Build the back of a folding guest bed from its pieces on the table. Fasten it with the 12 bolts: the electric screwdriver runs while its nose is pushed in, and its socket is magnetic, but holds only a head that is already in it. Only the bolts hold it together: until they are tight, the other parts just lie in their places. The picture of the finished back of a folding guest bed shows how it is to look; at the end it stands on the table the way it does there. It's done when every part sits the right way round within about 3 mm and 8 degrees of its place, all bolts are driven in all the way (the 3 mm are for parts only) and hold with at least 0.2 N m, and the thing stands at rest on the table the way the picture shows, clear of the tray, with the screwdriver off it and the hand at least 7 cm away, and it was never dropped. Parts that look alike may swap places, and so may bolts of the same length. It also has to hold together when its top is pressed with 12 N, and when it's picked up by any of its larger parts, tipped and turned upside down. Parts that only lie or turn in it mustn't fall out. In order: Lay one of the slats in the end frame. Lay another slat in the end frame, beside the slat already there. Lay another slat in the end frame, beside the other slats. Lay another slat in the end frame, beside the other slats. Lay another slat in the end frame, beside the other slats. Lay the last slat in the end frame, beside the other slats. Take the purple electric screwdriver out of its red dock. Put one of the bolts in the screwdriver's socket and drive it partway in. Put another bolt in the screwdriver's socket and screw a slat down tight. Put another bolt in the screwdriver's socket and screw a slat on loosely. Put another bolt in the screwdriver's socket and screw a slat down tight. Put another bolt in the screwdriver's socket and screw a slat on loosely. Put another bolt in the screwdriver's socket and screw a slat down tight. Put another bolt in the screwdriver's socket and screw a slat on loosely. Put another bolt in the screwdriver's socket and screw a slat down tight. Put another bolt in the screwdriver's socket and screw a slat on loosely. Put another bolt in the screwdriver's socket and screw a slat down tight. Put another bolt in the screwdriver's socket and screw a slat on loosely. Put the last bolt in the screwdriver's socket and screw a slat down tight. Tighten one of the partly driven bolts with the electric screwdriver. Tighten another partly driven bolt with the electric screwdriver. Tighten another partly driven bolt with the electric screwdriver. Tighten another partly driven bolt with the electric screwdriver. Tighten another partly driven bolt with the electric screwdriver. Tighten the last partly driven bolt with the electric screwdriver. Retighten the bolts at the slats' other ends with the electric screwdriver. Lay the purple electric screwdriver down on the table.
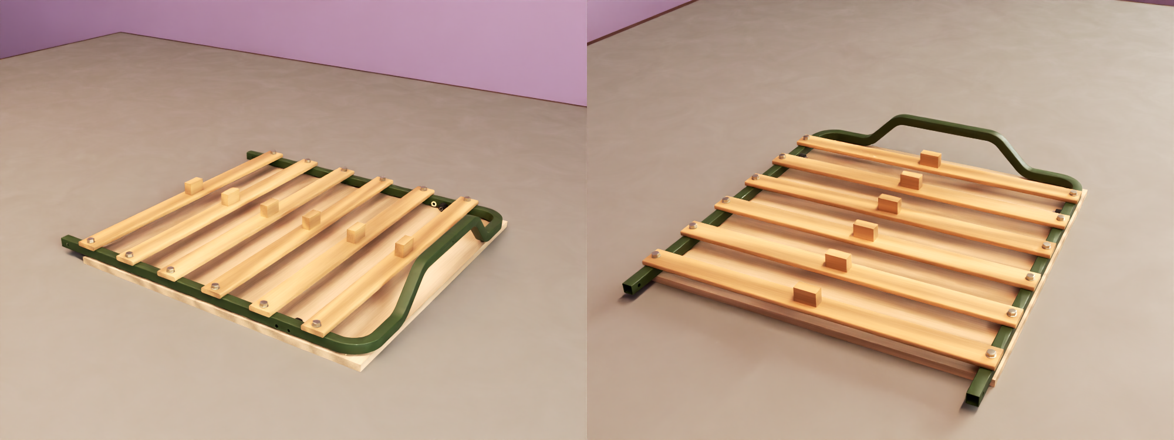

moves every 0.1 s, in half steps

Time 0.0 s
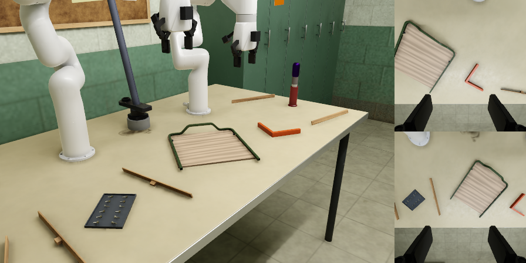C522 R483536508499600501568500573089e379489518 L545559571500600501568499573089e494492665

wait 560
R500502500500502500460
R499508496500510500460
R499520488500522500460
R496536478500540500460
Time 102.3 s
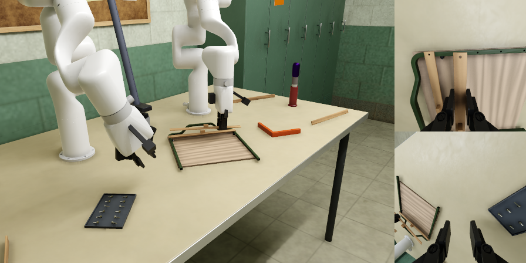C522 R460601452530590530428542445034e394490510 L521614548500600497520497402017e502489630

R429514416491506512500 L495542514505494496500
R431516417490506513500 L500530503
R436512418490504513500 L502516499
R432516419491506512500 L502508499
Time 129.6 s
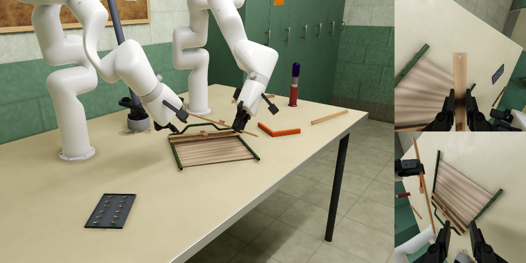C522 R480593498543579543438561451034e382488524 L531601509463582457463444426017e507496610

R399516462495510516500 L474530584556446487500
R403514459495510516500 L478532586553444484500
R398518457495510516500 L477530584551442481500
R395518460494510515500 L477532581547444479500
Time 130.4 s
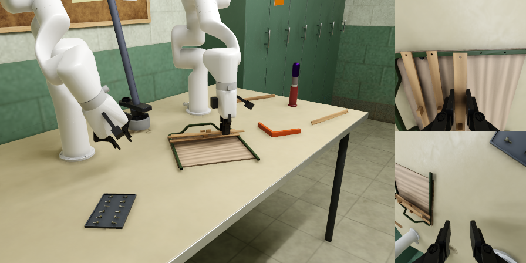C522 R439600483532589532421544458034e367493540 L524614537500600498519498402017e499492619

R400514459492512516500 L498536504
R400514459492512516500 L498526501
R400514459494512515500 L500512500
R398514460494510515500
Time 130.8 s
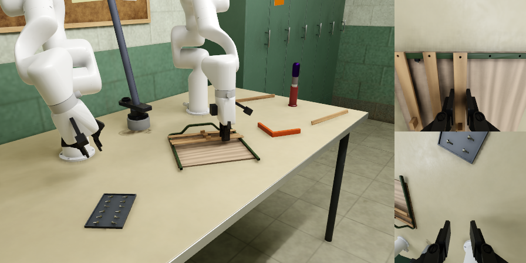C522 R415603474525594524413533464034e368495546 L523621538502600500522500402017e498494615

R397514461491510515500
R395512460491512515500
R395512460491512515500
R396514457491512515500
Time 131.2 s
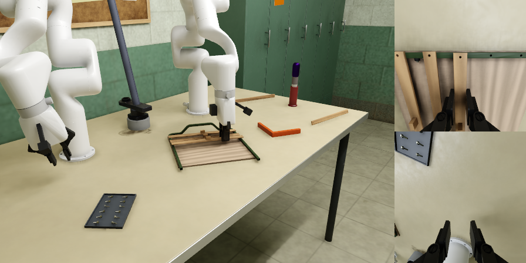C522 R397606467519596518408524469034e373494547 L523621538502600500522499402017e498494615

R393516454493512513500
R393518454493512513500
R392518455490512513500
R391518458490512513500
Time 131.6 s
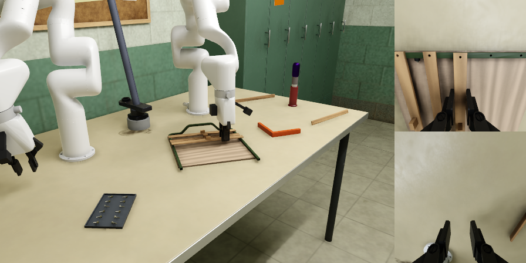C522 R372610458512599511404514478034e377491538 L523621538502600500522499402017e498494615

R390516456490514513500
R393516457490514513500
R401514458489512511500
R412512462490510510500
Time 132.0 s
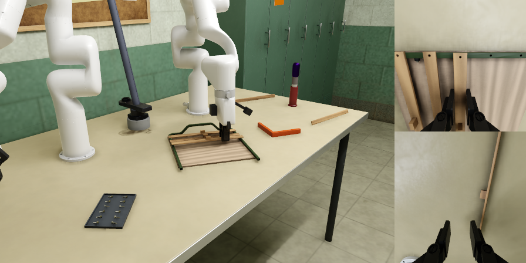C522 R350613450505600504401505486034e378489524 L523621538502600500522499402017e498494615

R430508471492508509500
R448506479493506508500
R473504488
hold
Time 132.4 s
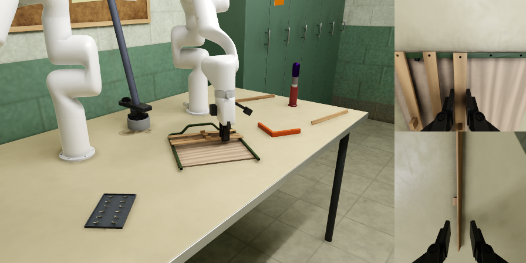C522 R339615446501600500400501490034e378489516 L523621538502600500522499402017e498494615

hold
hold
R500500500
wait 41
R500504500 L500502500
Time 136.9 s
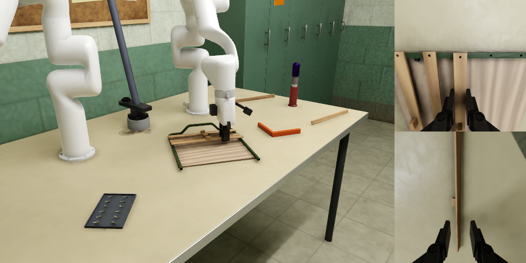C522 R339615445500600499400500490034e378489516 L523621538502600500522499402017e498494615

R500510503 L502506499
R501522504 L502508499
R502532503 L502508499501500502500
R504538502 L500508500
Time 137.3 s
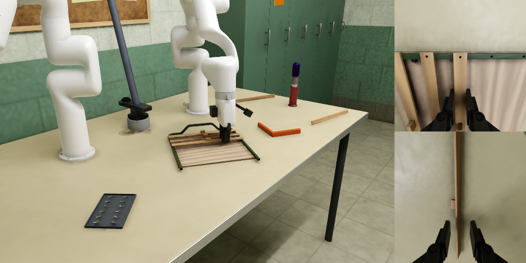C522 R339620446500600499400500490034e379489512 L524623538501600500522500402017e498494613

R502536503 L501508502
R501526502 L500504500
R500518500 L500502500502500499500
R499508498
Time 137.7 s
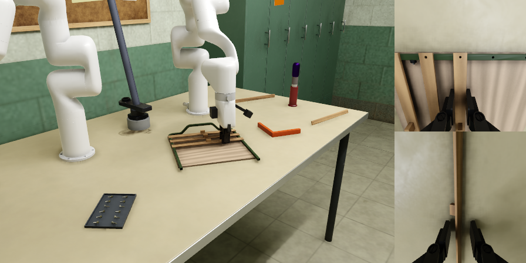C522 R339625446500600499400500490034e380491505 L523624538502600501522501402017e498495612

hold
hold
R501502502500500500466
hold
R500500500
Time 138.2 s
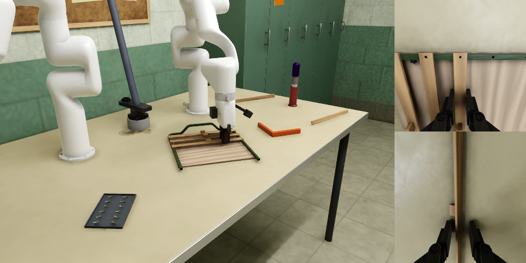C522 R339625446500600499400500490031e380491504 L523624538502600501522501402017e498495612

hold
hold
hold
hold
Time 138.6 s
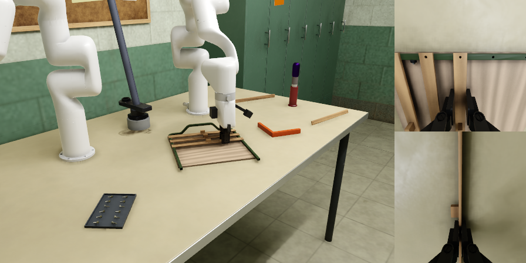C522 R339625446500600499400500490003e380491504 L523624538502600501522501402017e498495612

hold
hold
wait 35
R500496500 L500500500500500500515
R500488500 L500500500500500500508
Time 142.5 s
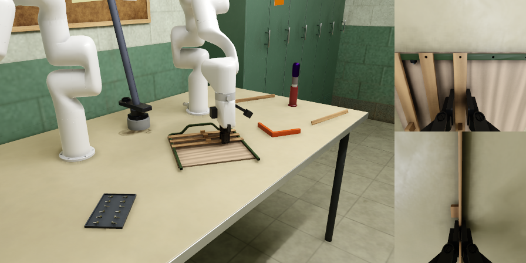C522 R339625446500600499400500490003e380491505 L523624538502600501522501402017e498495612

R502474499
R503458500
R507446502 L500498500
R523446510502498496500 L500490500
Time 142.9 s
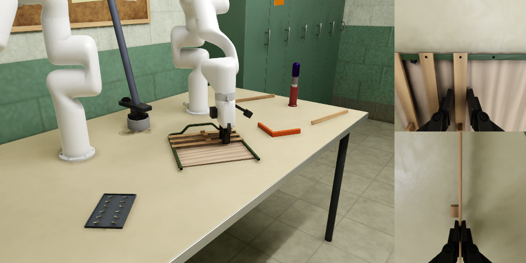C522 R340617446500600499400500490003e378489515 L523624538502600501522501402025e498495612

R545450518506494495500 L500478500
R566460527508492494500 L500466497498500501500
R584474536509490493500 L504458492497504502500
R594480543510488490500 L509450483492514506500
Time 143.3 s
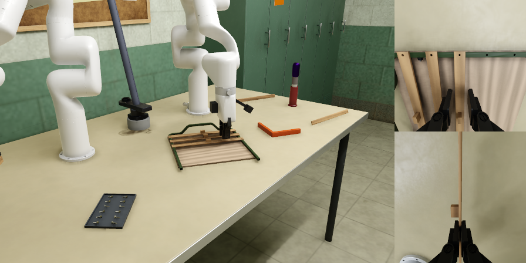C522 R353609451504600503401504485003e377490532 L524617538501600500521499402025e499493617

R597480541510488490500 L515446471484524512500
R599480540511488489500 L522448453475536520500
R602482540510488487500 L527452441466548521518
R602482540510488487500 L534452430458554520500
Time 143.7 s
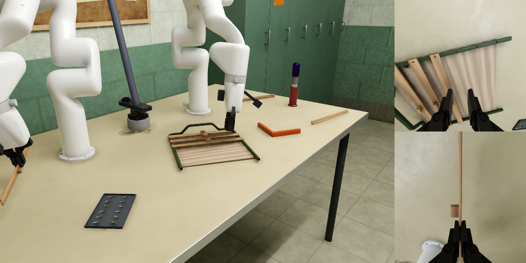C522 R373604460510599510403512477003e376493546 L528606529487598484497484401025e502492620

R602484540509488488500 L535452427452556520500
R603484539509488488500 L535452427447554516500
R603486539509488485500 L536450429444550513500
R602488540509488485500 L531454433446546509500
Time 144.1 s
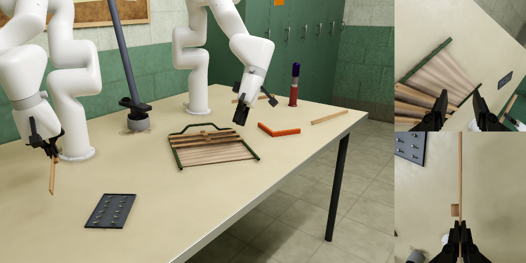C522 R395601468516597517407521470003e371497552 L535596513465585460464449422044e507494615

R602490540509488485500 L529462442452536507500e523518464
R600488541509488485500 L519476460465524504500
R602488543509488485500 L513484475476516501500
R600490541507490487500 L507492489
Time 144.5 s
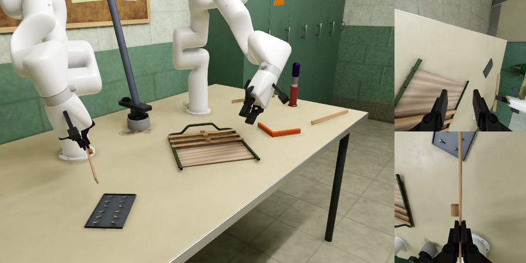C522 R416598476523594524412531463003e366498551 L539590504453571448452430447043e510497610

R602492540507490487500
R605492540508490484500
R603494542508490484500
R604494543506490485500
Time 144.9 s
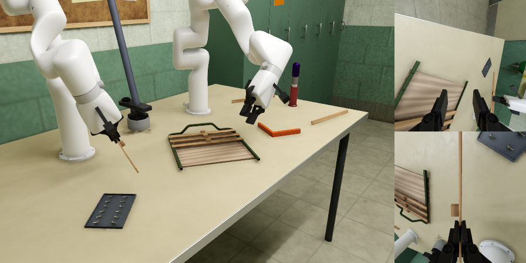C522 R437597484529591531418540458003e364495543 L539590504453571447452429448043e511497609

R603492542506490485500
R600492541507490482500
R599496542507490482500
R599500542505490484500
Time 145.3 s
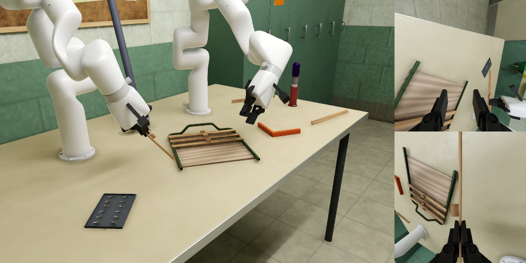C522 R458595493535586537426550454003e369491532 L539590504453571447452429448043e511497609

R600500544506490485500
R604500543506492485500
R602500537505492484500
R602500537505492484500
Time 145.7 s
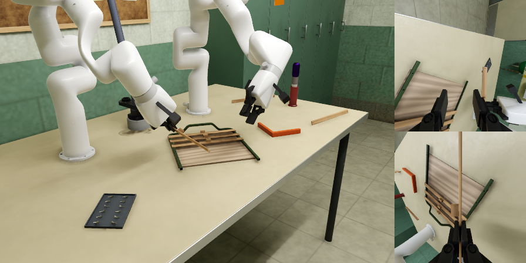C522 R479595502540581543435558451003e381488523 L539590504453571447452429448043e511497609

R601500536503492485500
R602502540503492485500
R603504542505492484500
R592504537503494485500
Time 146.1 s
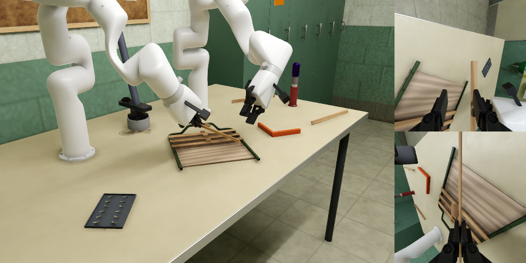C522 R500595510545575548445566449003e397489518 L539590504453571447452429448043e511497609

R579502530503494488500
R560502525503496490500
R536502510501498494500
R518502507
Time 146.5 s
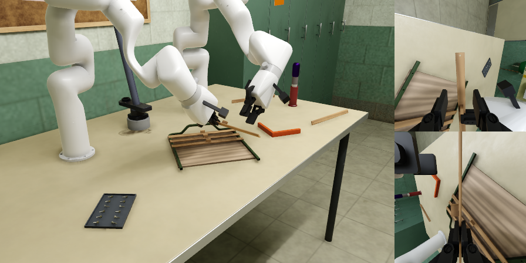C522 R512595514548571551451570449003e406491515 L539590504453571447452429448043e511497609

R506500501500500497500
hold
hold
hold
hold
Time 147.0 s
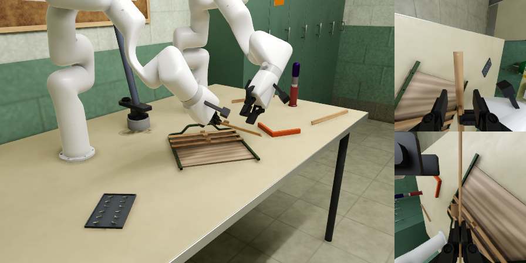C522 R514596514549570552452571448003e407492515 L539590504453571447452429448043e511497609

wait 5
L499502498
L495506496
L491514495501498502500
L485520491
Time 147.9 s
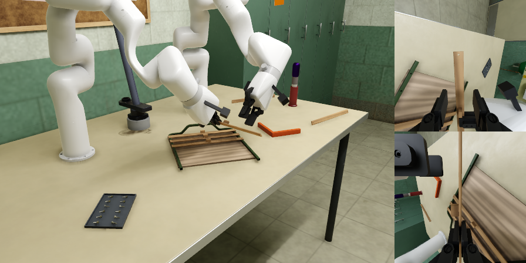C522 R514596514549570552452571448003e407492515 L538591503453571447453429447043e511497609

L483526485502496503500
L481526482
L485522484
L491516489
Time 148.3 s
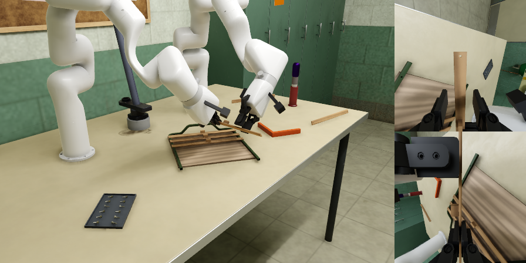C522 R514596514549570552452571448003e407492515 L535596500453571447455429446044e511499605

L495510494
hold
hold
L500500500500500500460
L500500500500500500460
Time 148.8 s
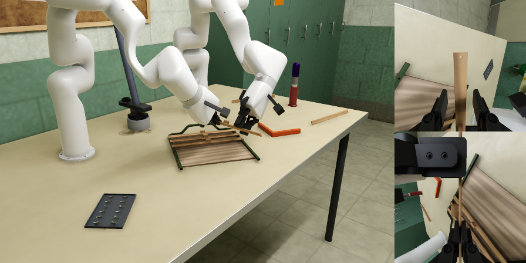C522 R514596514549570552452571448003e407492515 L534597499453571447454429446044e510500604

L500500500500500500460
hold
L500500500500500500465
hold
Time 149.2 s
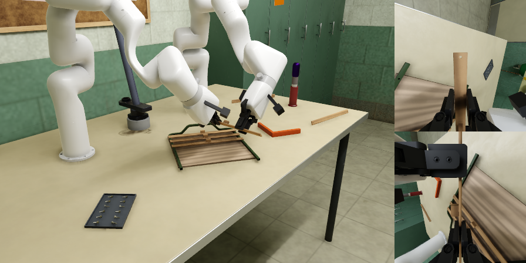C522 R514596514549570552452571448003e407492515 L534597499453570447454429446018e510500604

hold
hold
hold
hold
hold
hold
hold
hold
hold
hold
hold
hold
hold
hold
R500500500
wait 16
R500500500500500500520
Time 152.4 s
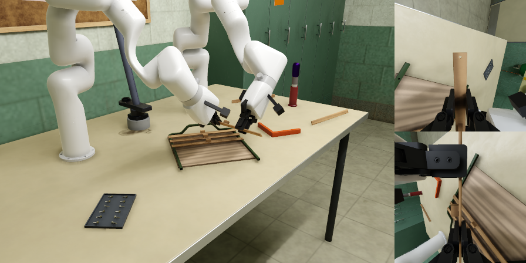C522 R514596514549570552452571448003e407492515 L534597499453571447454429446017e510500604

hold
hold
hold
hold
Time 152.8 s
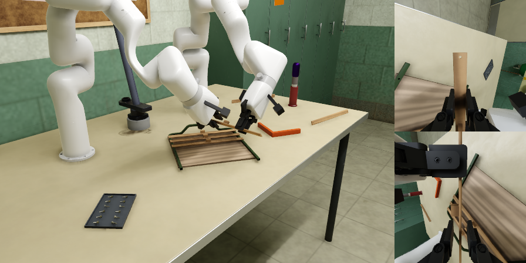C522 R514596514549570552452571448027e407492515 L534597499453571447454429446017e510500604

hold
hold
R499498498
R498496497
R491488489
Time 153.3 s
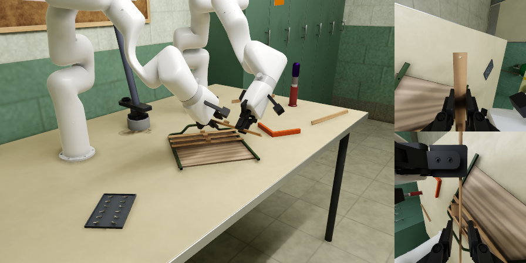C522 R514595514549570552452571448026e406491515 L534597499453571447454429446017e510500604

R485478481
R477470464498502501500
R468468456497500502500
R459468438495500504500 L498502504503496500500
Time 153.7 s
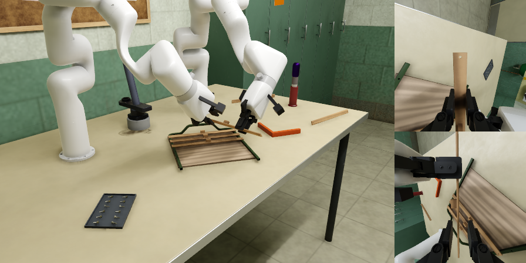C522 R509590508549571550451570448026e400490516 L534597499453570447454429446017e510500604

R458470429496498505518 L497504510508494501500
R453474420495500506500 L495508519520486500500
R449474415495500506500 L490514530533476497500
R449474415495498506500 L483522543545466493500
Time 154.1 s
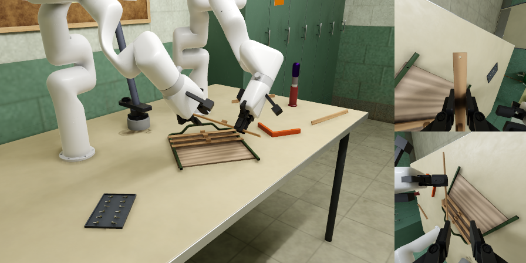C522 R499584492546575548449566445038e394489516 L533599503458577452461437433017e508498606

R449476411495498506500 L483528556555454490500
R451474414492500506500 L482528562557448486500
R452472418493500508500 L481530563555446483500
R453472420495500506500 L479534562550444479500
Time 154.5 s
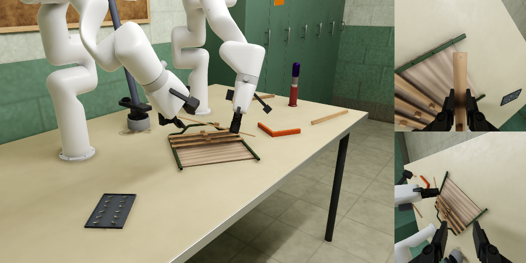C522 R488578474543579544446561442044e392489515 L529605516479595475487472405017e501495611

R458478426495500506500 L481534558544446476500
R466486443 L482536552536454477500
R479488463497498502500 L487538538524466482500
R488496479 L492546526516478488500
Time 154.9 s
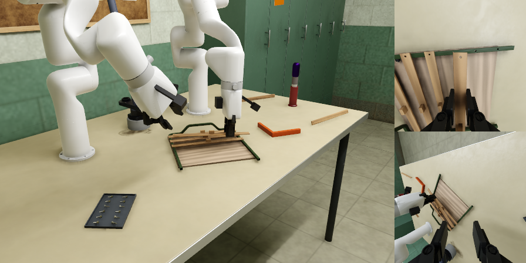C522 R480575462540581542445558440044e392489513 L526613526499600496518496402017e496495611

L496546511508490494500
L500538503
L500524500e490510480
L502512499
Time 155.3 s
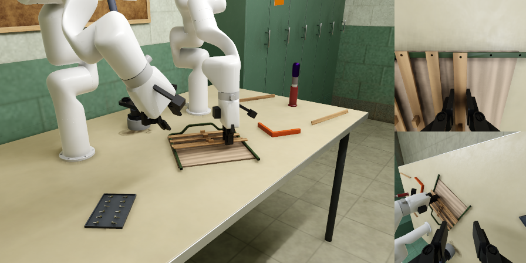C522 R480574461540582542445558440044e392489513 L526621527502600500522499402017e494498606

hold
hold
hold
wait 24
L500502500
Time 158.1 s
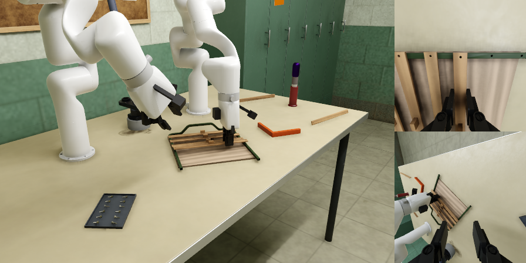C522 R480574461540582542445558440044e392489513 L526621527502600499522499402017e493498606

L500504500
L500508500
L500508497
L500508497
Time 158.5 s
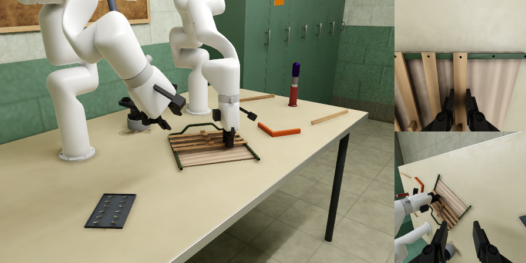C522 R480574461540582542445558440044e392489513 L526623527502600499522499402017e493499605

L500506497
hold
L500502500
L500502500
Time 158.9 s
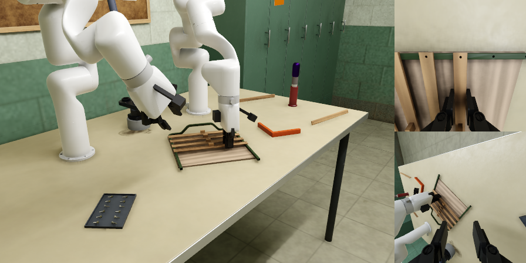C522 R480574461540582542445558440044e392489513 L526624527502600499522499402017e493499604

hold
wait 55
L500500500500500500515
L500500500500500500508
hold
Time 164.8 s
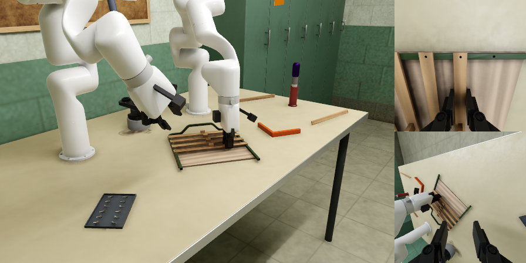C522 R480574461540582542445558440044e392489513 L526624527502600499522499402021e493499604

hold
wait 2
L502498499
L500490500
L500478500
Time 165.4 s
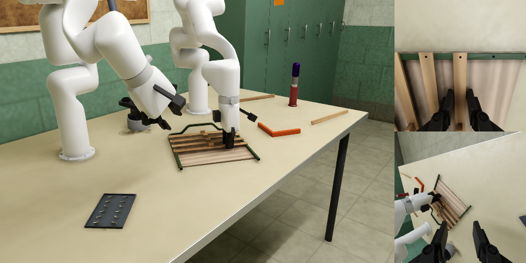C522 R480574461540582542445558440044e392489513 L526623527502600499522499402025e493499604

L503464500500502500500
L509456505501504502500
L524458514500514500500
L541470527500524500508
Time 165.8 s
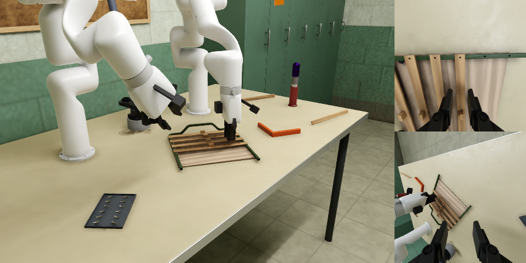C522 R480574461540582542445558440044e392489513 L527616528501600499519499402025e495496610

L562486541503536500500
L579496550501546502500
L588502558500552500500
L592502560500552500500
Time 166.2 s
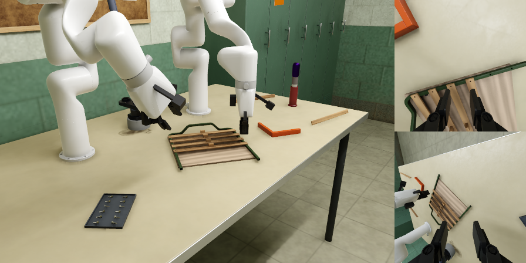C522 R480574461540582542445558440044e392489513 L544613538501600499486499401033e501494615

L591502559500554500500
L593500557500554500500
L592500560500554500500
L595500563500554500500
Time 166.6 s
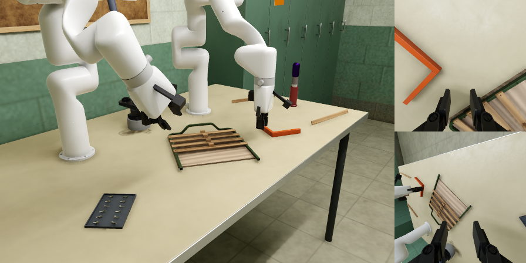C522 R480574461540582542445558440044e392489513 L563613550501600499449499414033e506493616

L592502563500554500500
L589500560500556500500
L588500558500556500500
L591500559500554500500e529512488
